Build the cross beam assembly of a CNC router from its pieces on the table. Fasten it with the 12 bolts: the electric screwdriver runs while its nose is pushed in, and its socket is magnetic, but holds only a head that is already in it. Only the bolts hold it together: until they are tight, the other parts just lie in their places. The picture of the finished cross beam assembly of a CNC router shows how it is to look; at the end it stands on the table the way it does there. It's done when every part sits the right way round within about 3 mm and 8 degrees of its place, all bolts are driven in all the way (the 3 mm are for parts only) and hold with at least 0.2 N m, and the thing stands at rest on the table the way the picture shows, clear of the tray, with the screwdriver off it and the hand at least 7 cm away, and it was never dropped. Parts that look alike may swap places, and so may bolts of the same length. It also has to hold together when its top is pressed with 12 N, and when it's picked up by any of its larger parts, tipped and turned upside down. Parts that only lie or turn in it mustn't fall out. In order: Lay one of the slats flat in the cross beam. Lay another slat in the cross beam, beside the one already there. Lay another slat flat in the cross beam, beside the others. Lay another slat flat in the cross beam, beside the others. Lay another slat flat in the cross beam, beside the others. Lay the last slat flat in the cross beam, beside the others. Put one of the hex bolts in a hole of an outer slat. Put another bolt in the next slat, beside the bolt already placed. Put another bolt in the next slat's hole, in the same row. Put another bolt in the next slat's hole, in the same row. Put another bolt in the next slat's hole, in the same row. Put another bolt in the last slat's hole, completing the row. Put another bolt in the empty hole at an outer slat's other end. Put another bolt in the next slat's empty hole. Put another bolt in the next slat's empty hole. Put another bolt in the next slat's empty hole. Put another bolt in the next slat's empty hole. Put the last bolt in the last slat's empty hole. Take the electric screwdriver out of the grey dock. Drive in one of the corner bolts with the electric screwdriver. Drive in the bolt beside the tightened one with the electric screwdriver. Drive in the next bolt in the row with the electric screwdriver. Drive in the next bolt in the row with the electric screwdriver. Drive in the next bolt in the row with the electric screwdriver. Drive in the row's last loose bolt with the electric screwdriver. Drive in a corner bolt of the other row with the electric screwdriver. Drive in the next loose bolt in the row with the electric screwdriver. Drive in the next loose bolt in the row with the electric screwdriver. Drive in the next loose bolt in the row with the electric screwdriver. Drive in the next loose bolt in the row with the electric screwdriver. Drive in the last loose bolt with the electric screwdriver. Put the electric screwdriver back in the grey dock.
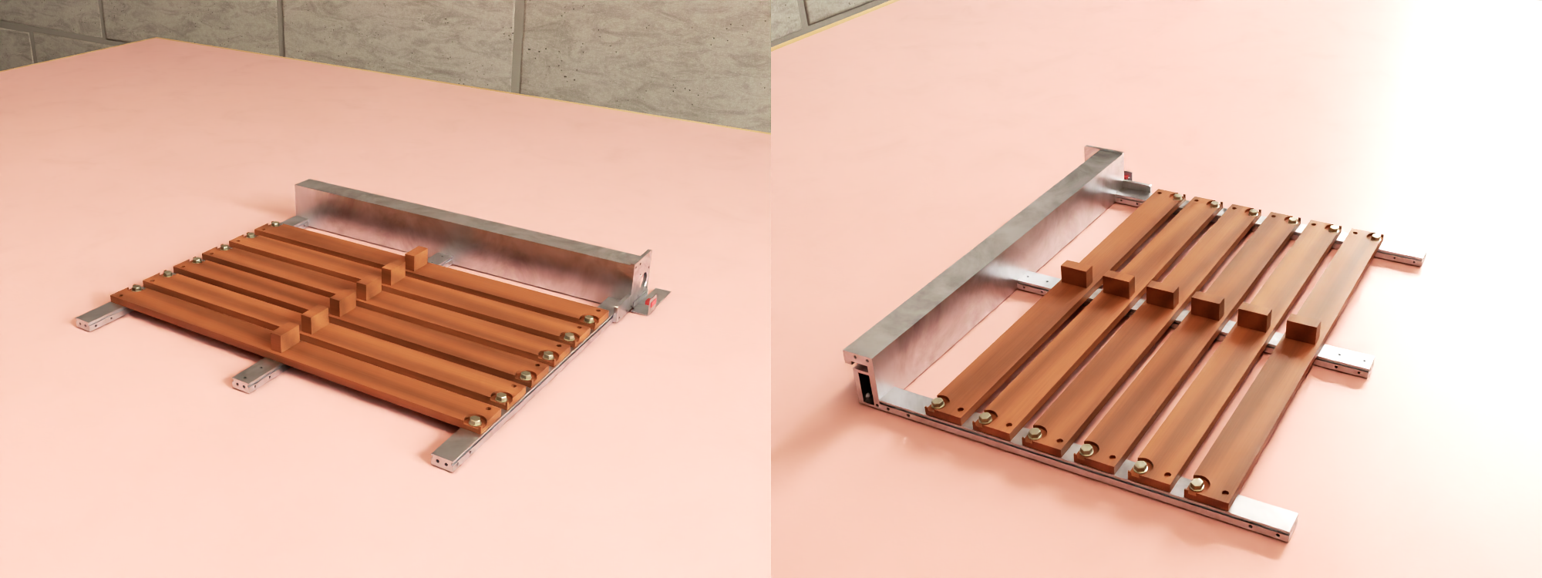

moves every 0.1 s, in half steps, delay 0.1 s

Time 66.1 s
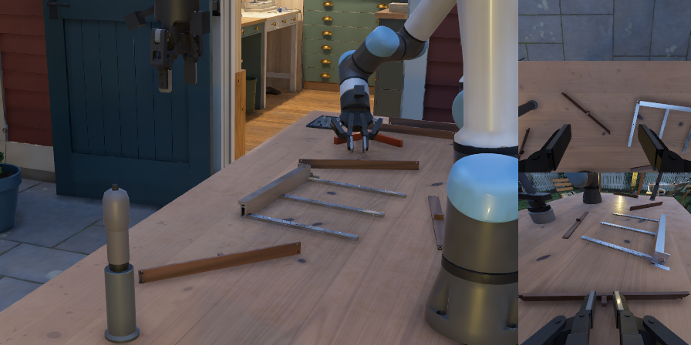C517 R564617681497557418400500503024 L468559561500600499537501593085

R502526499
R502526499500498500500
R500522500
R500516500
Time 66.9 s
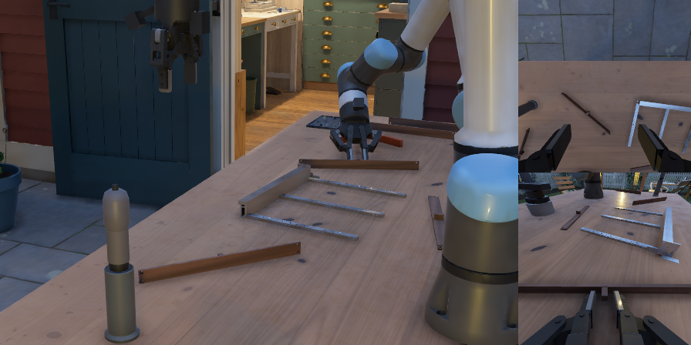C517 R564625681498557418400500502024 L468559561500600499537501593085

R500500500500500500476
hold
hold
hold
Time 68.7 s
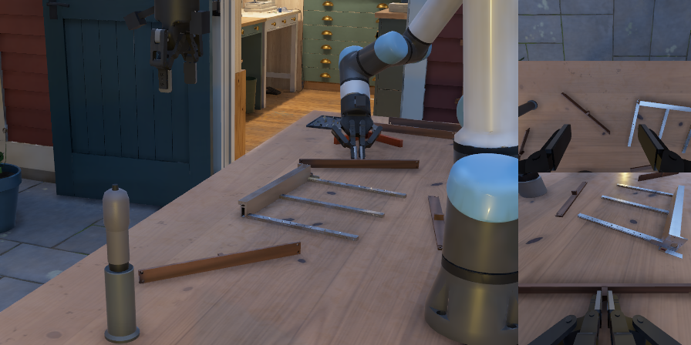C517 R564623681499579438400500501007 L467559561500600499537501593085

R501498497555500500500
R502500499554500501500
R502500499555500500500
R502496486556500498500
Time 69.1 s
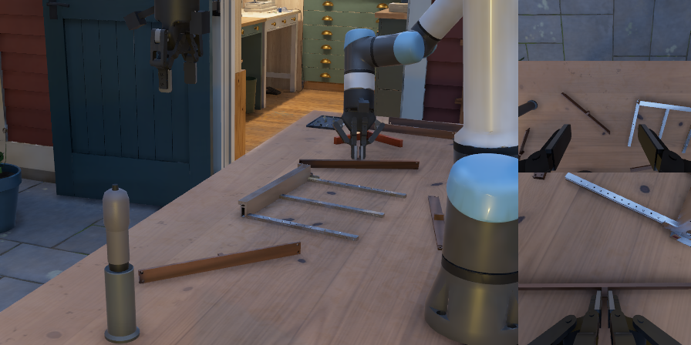C517 R564622681499595469400499501007 L468559561500600499537501593085

R502494472555500499500
R502494471553498499500
R500496476553498499500
R499498483553500499500
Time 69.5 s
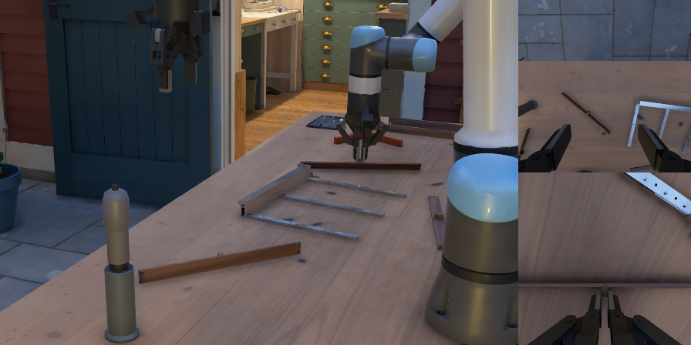C517 R564621676500600509400500501007 L468559561500600499537501593085

R499498489551500500500
R500500496544500499500
R500502496538500500500
R500502496531500501500
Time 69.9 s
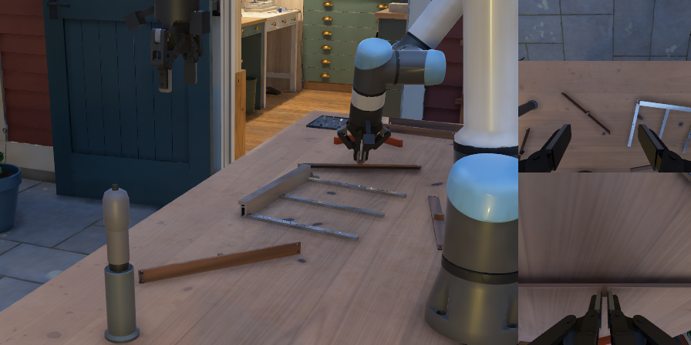C517 R564621674501589546400500501007 L468559561500600499537501593085

R501504497524500500500
R500506500515500499500
R500508500
R500510500
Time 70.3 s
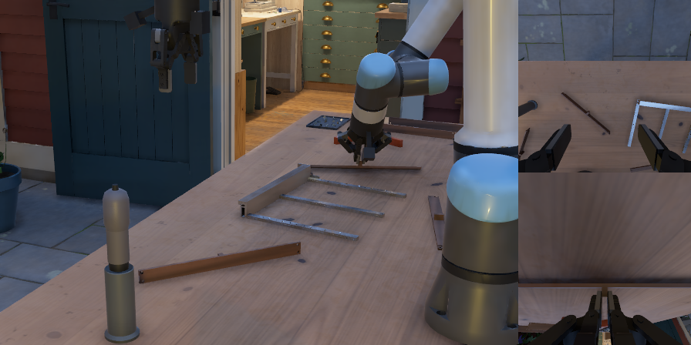C517 R564622673501582557400500501007 L468559561500600499537501593085

R501512502
hold
R500512504499500498521
R500514504
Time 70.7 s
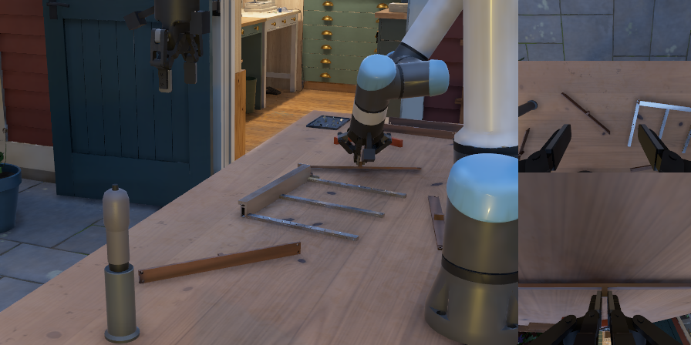C517 R564622673501582557400500501008 L468559561500600499537501593085

R500512504
hold
hold
hold
hold
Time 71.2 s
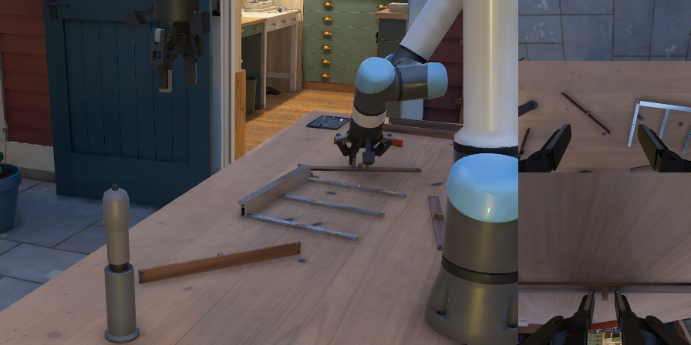C517 R564624674501582557400501501028 L468559561500600499537501593085

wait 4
R500492500
R500484500498500501500
R500482500489500501500
R500486500478500501500
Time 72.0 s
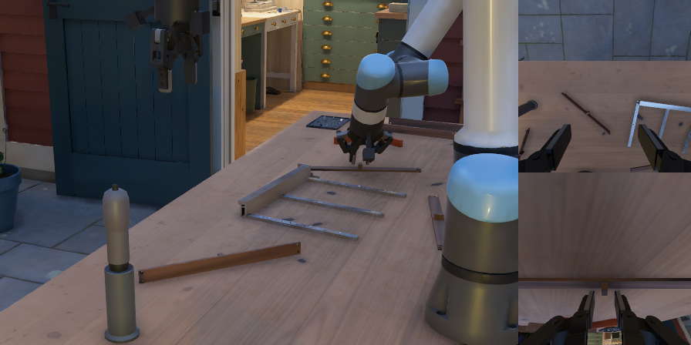C517 R564621674501584554400500501028 L468559561500600499537501593085

R499488503467500500500
R499490503460500499500
R501490502458500500500
R502490504459500502500
